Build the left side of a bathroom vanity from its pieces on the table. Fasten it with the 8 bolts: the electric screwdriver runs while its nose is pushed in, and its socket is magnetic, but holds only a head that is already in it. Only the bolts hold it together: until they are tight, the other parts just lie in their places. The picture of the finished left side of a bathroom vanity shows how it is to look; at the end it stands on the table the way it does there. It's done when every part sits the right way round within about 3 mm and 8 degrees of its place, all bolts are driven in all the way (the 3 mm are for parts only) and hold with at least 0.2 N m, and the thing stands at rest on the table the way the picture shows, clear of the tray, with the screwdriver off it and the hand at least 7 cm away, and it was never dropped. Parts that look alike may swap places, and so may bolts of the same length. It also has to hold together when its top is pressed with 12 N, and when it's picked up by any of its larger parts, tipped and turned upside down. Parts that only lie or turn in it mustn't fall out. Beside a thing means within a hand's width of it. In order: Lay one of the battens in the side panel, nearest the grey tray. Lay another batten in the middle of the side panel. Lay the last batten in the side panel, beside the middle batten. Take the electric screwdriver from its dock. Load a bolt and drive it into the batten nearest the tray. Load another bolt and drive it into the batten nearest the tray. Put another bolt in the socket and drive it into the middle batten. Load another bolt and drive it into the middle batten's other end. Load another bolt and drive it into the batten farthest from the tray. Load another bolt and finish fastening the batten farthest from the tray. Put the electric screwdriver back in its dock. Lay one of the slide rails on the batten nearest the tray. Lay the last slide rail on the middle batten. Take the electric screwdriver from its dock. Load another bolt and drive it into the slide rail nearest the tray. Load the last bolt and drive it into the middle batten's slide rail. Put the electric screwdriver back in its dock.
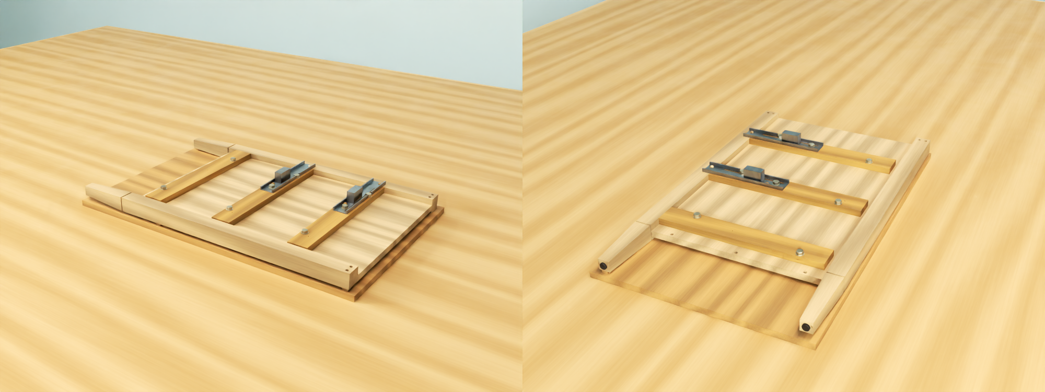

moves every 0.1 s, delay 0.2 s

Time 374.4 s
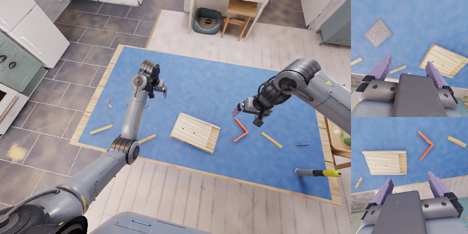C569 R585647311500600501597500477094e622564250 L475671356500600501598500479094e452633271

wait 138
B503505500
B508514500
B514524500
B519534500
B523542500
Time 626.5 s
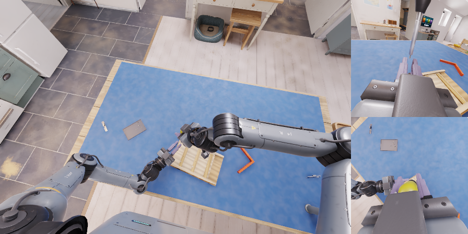C568 R506650290463586535570501571036e606578259 L504689282569506572572500431015e404636247

R524517491e522506478 L478492503507503521500
R529522488 L479491510509505526500
R532525487 L479490513510506528500
R532527486 L479489512509508528500
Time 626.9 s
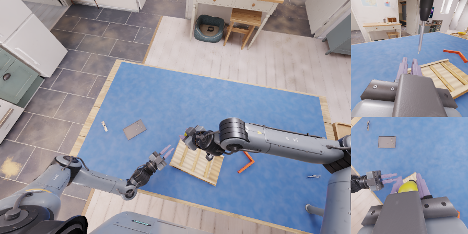C568 R512654287463586535570501571036e612580253 L494687278569516571568520430015e392629247

R533527486 L480489511509509528500
R532526487 L479489512509510527500
R530525487e517502469 L480489512508512527500e478465514
R523523489 L479488513508513526500
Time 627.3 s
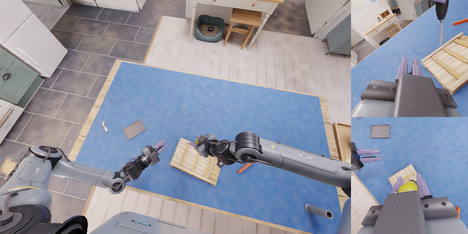C568 R526666281463586535570501571036e624585237 L484682283565536567543555429015e380616254

R515521494 L478489514508514526500
R508518497 L478490513506515526500
R503512499 L479488513506516525500
R501506500 L479489512506517524500
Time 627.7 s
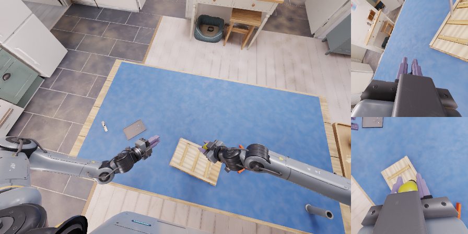C568 R537677277463586535570501571036e629587226 L475677289559554560502573432015e371601259

L478492511504519523500
L478500512503520523503
L479512512503520522500e500483508
L480522511503521521506
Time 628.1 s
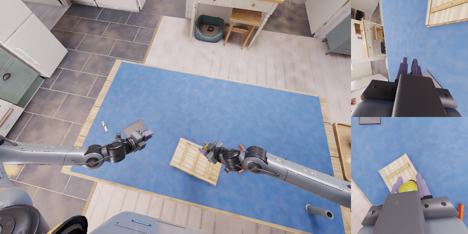C568 R538681276463586535570501571036e629589225 L466672294550570551458571444015e363585258

L479526512502523521500
L478528512500523521503
L478528512500523519500
L478528511499525518503
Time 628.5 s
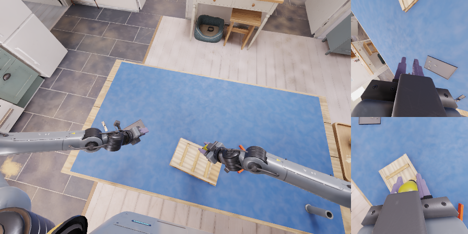C568 R538681276463586535570501571036e629589225 L457681299540583540422553467021e364581262

L478527511498525518500
L478525511497525517503
L477526510497526515500e519501521
L477527510496527514503
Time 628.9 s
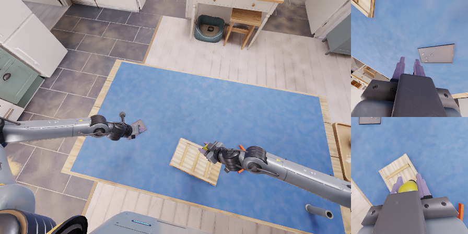C568 R538681276463586535570501571036e629589225 L447693304527593526404527501027e370581270

L478526510495527514500
L479525510494526513503
L480525510493525511500
L483526509494521509500
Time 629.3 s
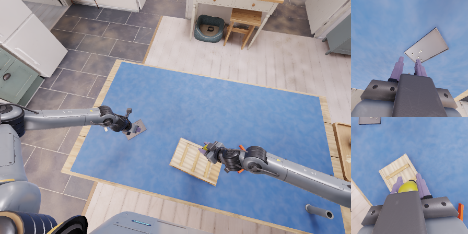C568 R538681276463586535570501571036e629589225 L437705308513598512408507539033e379583279

L487526506496515506500e521517508
L492523502497509503500
L496517500e507516498
L500510501
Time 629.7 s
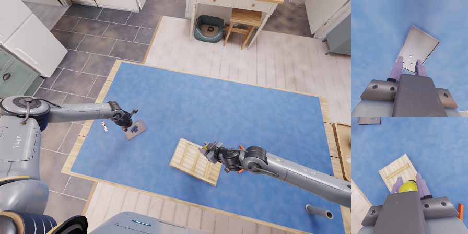C568 R538681276463586535570501571036e629589225 L429717312502600501425501566035e390588285

hold
hold
hold
hold
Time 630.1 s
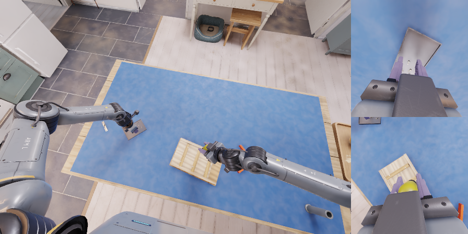C568 R538681276463586535570501571036e629589225 L428722312501600500427501568035e392593285

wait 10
R500500500 L500501500500500501489
R499502500 L500504500500501501500
R499504500 L500507500500502500477
R500504500 L499509500500503500500
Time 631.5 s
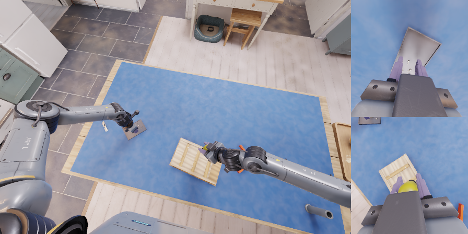C568 R537681276463586535570501571036e629589225 L428723312500600500427500568035e392593285

R500504500 L500510500500503500500
R501503500 L501509500
R500502501 L500506499500500500488
R499501502 L499503500
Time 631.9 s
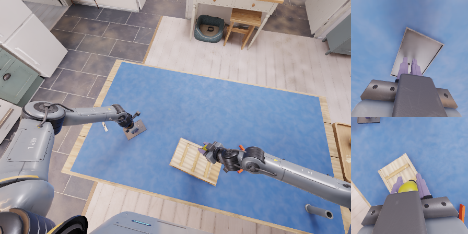C568 R537684276463586535570501571036e628590226 L428727312500600500430500571012e394595285

hold
R500500499
R502499497
R502500500
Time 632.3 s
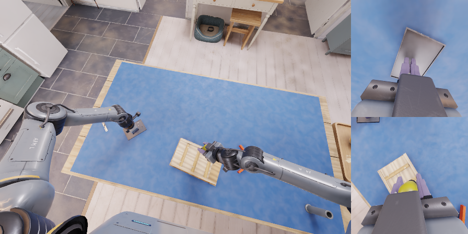C568 R537684277463586534570502571036e627591226 L428728312500600500430500571006e395596285

R501500503
R499500501 L499500500500497500500
R498499498 L500499500500492500500
R499500498 L501499500500483500500
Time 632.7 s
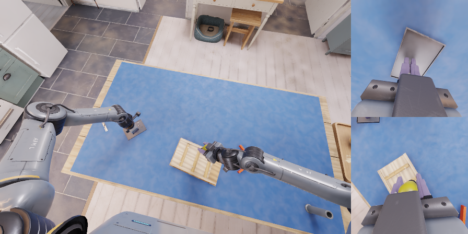C568 R537685277463586534570502571036e628591226 L428728312500600500429500571006e395596285

R501500500 L502499500500475500500
R502500501 L501499500500472500500
L502500500500471500500
L502500500500471500500
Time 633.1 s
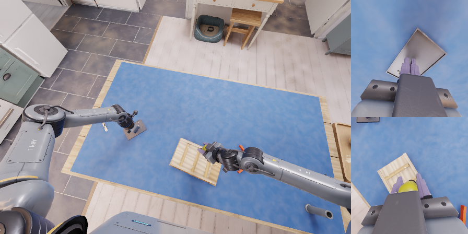C568 R537685276463586535570501571036e627591226 L428727312501600500412501547006e394597283

L502500500500471500500
L502500499500471500500
L503500499500471501500
L503500499500471500500
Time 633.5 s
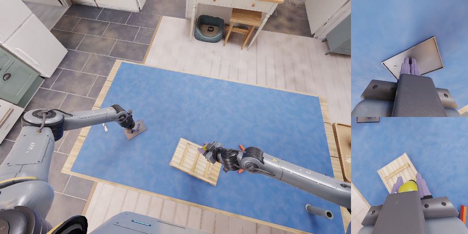C568 R537685277463586535570502571036e628591226 L429727312501600500400501503006e392600281

L503500500500472500500
R500500500500500499500 L502500500500472500500
L503500500500474500500
L501501500500482500500
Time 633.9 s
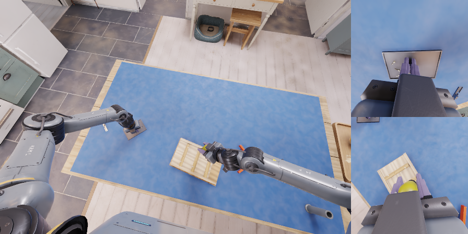C568 R537685277463586535570502571036e628591226 L430727312501600500408500460006e391603278

L500502500500491500515
L501502500500496500507
L501501500500499500500
hold
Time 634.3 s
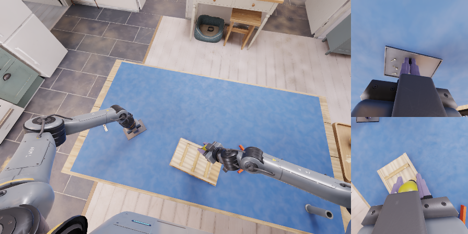C568 R537685277463586535570501571036e627591226 L431727312501600500420500440006e391605277

hold
hold
hold
hold
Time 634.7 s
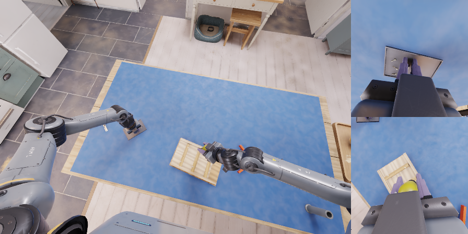C568 R537685277463586535570502571036e627591226 L431728312501600500420500439013e391605277

hold
hold
L500499500
L500497500
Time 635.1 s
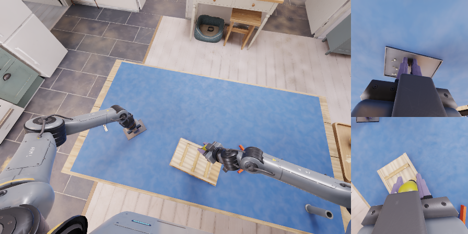C568 R537685277463586535570501571036e627591226 L431728312501600500420500440013e391605277

L499495501500500500506
L497492503
L496490506501500501518
L494490509502500501500
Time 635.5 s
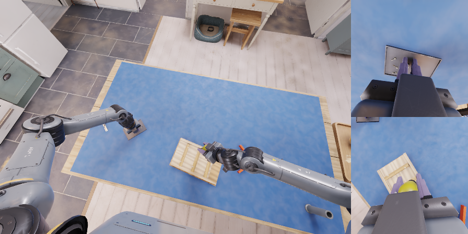C568 R537685277463586535570501571036e627591226 L430726312501600500420500440013e390604277

L493492511502500501515
L493495509
L496497506501500501500
L498499503
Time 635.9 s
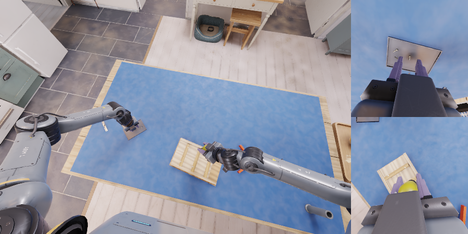C568 R537685277463586535570502571036e627591226 L428722316499600502420501440036e388602277

hold
hold
hold
hold
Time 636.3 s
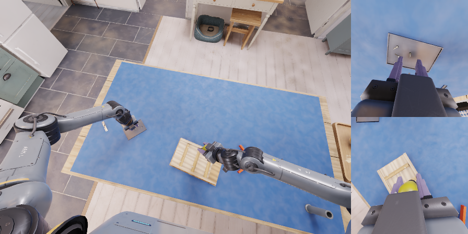C568 R537685277463586535570501571036e627591226 L427722317499600503420501440036e388601277

hold
hold
hold
hold
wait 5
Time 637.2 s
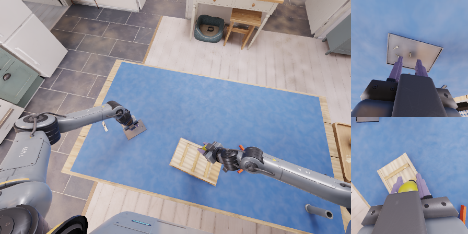C568 R537685277463586535570501571036e627591226 L427722317499600503420501440036e388601277

L500500501500500500492
R500501500 L500502501500501500500
R500505500 L501504500500502500478
R501506500 L501507500500503500500e505501503
R501505500 L501510500500505500474
